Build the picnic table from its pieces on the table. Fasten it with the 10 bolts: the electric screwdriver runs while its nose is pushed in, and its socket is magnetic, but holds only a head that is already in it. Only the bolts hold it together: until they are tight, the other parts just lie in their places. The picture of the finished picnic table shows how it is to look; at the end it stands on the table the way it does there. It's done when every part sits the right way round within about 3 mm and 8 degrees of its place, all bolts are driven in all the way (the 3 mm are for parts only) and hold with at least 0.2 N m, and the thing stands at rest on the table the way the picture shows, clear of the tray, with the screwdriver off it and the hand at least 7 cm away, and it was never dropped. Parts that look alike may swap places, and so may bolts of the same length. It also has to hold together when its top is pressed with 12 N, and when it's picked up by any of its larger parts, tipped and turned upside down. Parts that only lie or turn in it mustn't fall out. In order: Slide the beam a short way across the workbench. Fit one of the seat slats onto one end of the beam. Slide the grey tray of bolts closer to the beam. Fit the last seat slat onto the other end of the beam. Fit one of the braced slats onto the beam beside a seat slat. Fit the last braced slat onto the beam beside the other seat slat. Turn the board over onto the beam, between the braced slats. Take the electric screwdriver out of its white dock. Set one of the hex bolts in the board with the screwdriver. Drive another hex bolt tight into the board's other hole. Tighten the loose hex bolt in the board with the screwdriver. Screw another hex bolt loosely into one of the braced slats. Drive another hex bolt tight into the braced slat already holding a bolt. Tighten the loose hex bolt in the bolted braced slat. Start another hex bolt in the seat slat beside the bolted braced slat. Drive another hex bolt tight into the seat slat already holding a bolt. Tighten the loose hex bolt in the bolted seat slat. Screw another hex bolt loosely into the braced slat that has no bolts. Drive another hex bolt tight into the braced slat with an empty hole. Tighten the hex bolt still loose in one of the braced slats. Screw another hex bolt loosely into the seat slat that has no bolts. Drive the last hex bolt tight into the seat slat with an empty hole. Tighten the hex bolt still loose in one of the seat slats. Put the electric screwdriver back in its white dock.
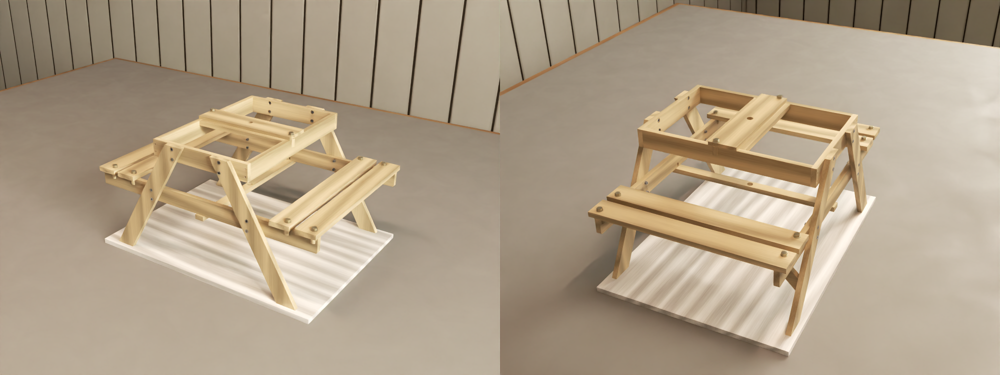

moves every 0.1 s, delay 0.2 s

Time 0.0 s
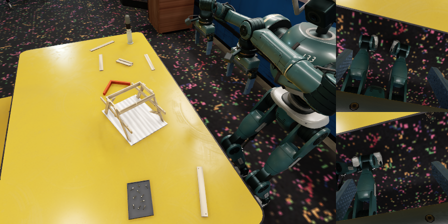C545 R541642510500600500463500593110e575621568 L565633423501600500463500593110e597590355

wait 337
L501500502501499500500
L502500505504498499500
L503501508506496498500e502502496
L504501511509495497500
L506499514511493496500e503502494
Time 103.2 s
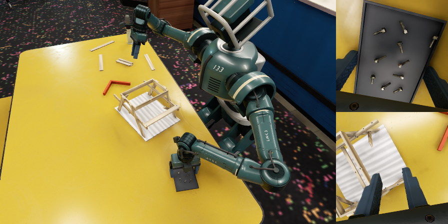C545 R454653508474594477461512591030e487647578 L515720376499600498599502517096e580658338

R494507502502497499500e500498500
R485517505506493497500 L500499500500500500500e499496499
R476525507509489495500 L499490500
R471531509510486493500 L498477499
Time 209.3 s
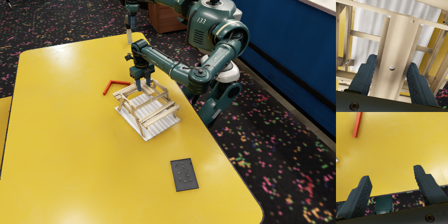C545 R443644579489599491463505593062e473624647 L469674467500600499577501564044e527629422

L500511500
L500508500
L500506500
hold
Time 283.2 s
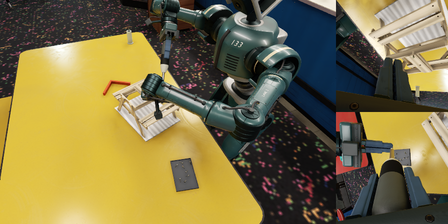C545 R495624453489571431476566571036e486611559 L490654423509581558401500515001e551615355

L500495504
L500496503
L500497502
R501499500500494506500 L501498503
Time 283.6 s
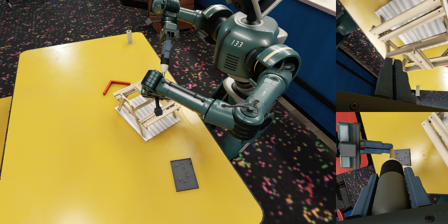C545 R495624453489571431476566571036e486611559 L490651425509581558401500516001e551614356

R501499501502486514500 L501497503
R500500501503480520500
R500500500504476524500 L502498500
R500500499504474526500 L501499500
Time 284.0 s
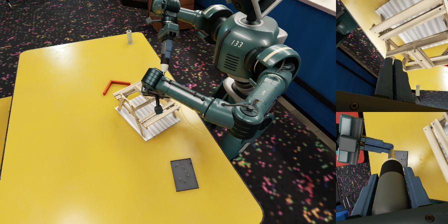C545 R495623453489571430457560568036e486611560 L491651426509581558401500515001e550614356

R500500499505474526500 L500499501
R499500499505476524500 L498499502
R499500499504478521500 L498498501
R500500499501491508500 L499498499
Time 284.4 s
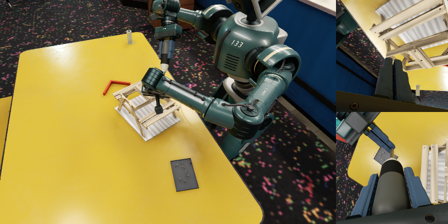C545 R494623453489571430417533546036e486612559 L491651426509581558401500515001e551614356

R501500499498508492500 L501498499
R501501500497519481500e501497501 L502498499
R500501500496524476500 L502499500
R500501500496526474500 L501499502
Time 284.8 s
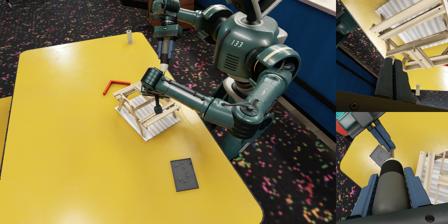C545 R494623453489570430418533546036e486611559 L491650425509581558401500516001e551614356

R500501500496527474500 L501500503
R500501500497525476500 L500500503
R500501500497522480500 L498500502
R500501500497514487500 L499499501
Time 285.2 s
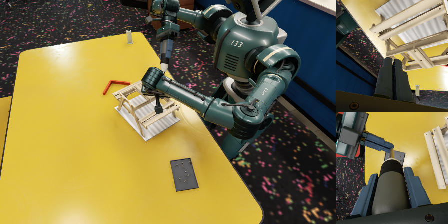C545 R495623453489571430454559566036e486611560 L491651426509581558401500515001e551614356

R500500499499506494500 L501498500
R500499500500501498500
hold
R500500500
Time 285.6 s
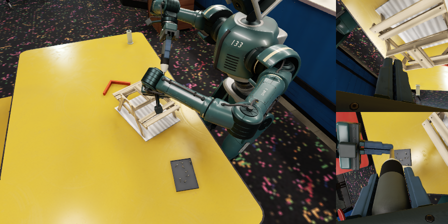C545 R495623453489571430476566571036e486611560 L491650426509581558401500516001e550614356

hold
hold
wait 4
R500500500501498502500
R500500500502490511500
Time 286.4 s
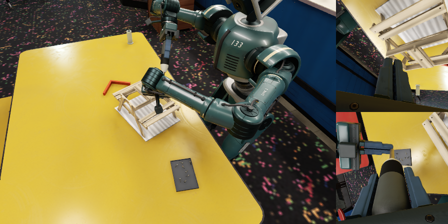C545 R495624453489571430476566571036e486611560 L491650426509581558401500515001e550614356

R500500500503481520500
R500500500504475525500e500498500
R500499500505475525500
R500500500503484516500
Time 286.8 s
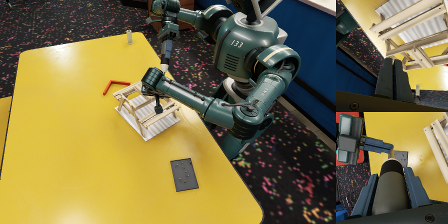C545 R495624453489570430449557565036e486612560 L491650426509581558401500515001e551613356

hold
hold
hold
hold
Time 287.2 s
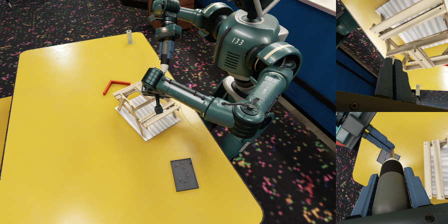C545 R494624453489570430428543555036e486611560 L491651426509581558401500515001e551612356

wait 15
L500500500500500500515
L500500500500500500508
hold
hold
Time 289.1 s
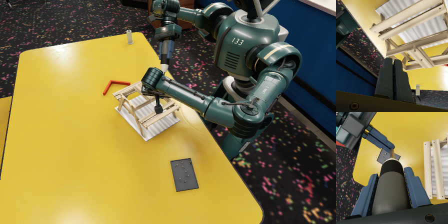C545 R494624453489571430428543555036e486611560 L491650426509581558401500516008e550612356

hold
R498495506502500500500 L500507494
R495490514505499500500 L500516486499499500500
R486492520509499500500 L503526478495497499505
R477498522513498500500 L507533472491496499500
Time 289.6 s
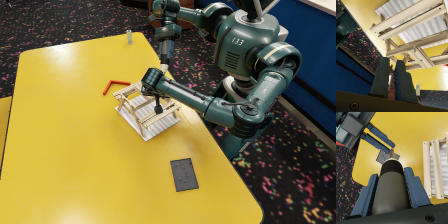C545 R494623454489572431428542556036e486611560 L491651425509581558401500516009e551613356

R474502522516497499500 L510538468489495498500
R474503522517497499500 L512538467488494498497
R474505521517498499500 L513538466487493499500
R474506521517498499500 L514537466487494500500e516501491
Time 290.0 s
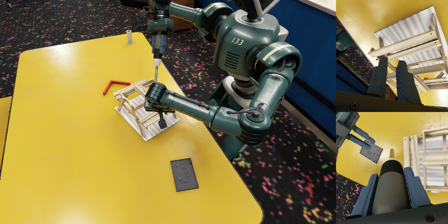C545 R484622464492585448427530561036e486607560 L494667412508588547400504508014e558617351

R474508520517497499500 L513536466487494500500
R473509520517497498500 L511535465488493500500
R472510519517497498500 L513536466488493500500
R473511518517497498500e496490486 L514536467488493500500
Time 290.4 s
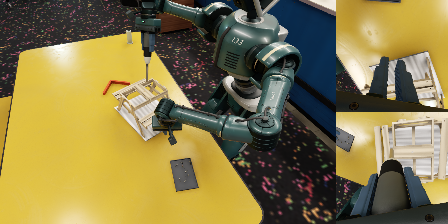C545 R474624472495595468425518564036e485605556 L499681399505594532400506499011e563618348

R476513516516497498500e498486489 L514535467488493500500
R480514515513498499500e499487492 L514534467488493501500
R487513509508499500500 L511530472489494502500
R494511504e501496499 L509525477491495501500
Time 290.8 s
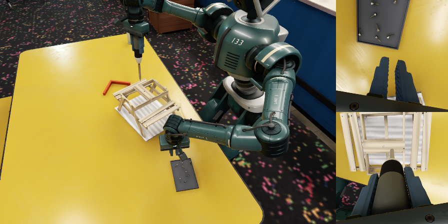C545 R461630480500600495422503562036e483601550 L506699383502599514401504486011e570621345

R499507501501500500500 L506519483494497501500
R500501500 L504512488496498501500
L502506494e500498500
hold
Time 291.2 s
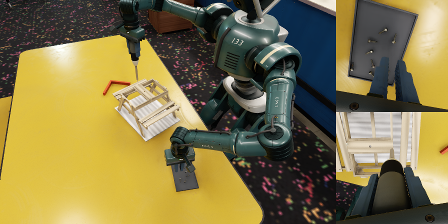C545 R459635482500600500422500562036e483600550 L509709374501600503402501480011e572624345

L500500500
hold
hold
hold
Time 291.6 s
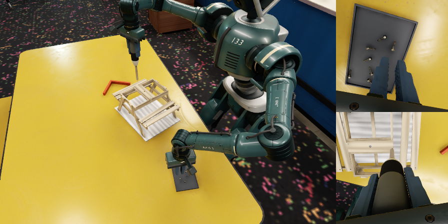C545 R459635482500600500422500562036e483600550 L510710373500600501402500479011e572624345

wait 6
R501503501 L500505500
R503510502 L500513500
R503512502 L501518499
R501509501 L501517499
R500506500 L500512499
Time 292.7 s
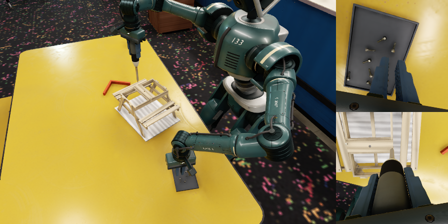C545 R459638482500600500422500562036e484602551 L510714373500600501402500479011e571626345

R500504500 L500508499
R500502500 L500505500
L500504500
L500503500
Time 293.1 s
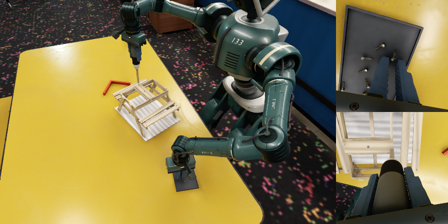C545 R459641482500600500422500562036e483603552 L510719372500600501402500479011e571628346

hold
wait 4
R500499500 L500501500500500500489
R500501501
R499502501
